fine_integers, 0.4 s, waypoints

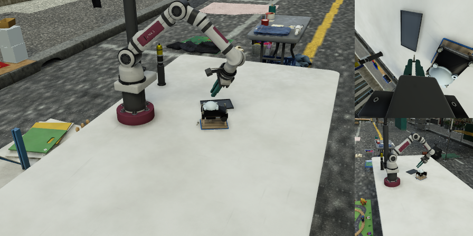R 327 129 877, -49 33 -81, 43 -72 -55, 8. Camera 815 -1242 1535, -39 79 -47, 91 42 -4
32674,12870,87705,-24772,-7861,5249,830

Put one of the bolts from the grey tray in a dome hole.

34689,8811,89873,-24102,377,9312,0
